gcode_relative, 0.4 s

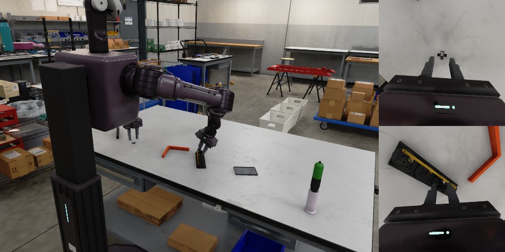R 558 -172 50, 7 37 -93, 19 91 38, 24. L 493 284 39, 0 0 -100, 91 -41 0, 36. Base. Camera -655 -864 719, 79 51 -35, 55 -84 2

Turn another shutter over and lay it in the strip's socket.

T1 G91 G1 X-0.1 Y4.7 Z-1.5 A-2.6 B0.5 C1.0 S11.9
